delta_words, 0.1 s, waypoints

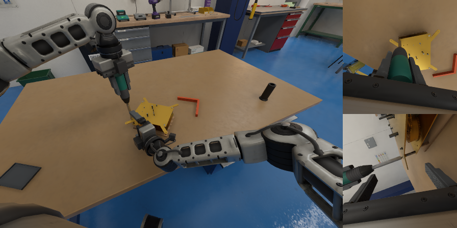R -142 397 333, -61 18 77, 5 98 -19, 107. L -179 269 400, 0 100 -1, 65 0 76, 34. Base. Head 14 45. Camera 495, 0 71 71, 100 0 0

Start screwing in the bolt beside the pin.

R away 1 L down 1 tipaway 1 close 34 B500500500 E497500
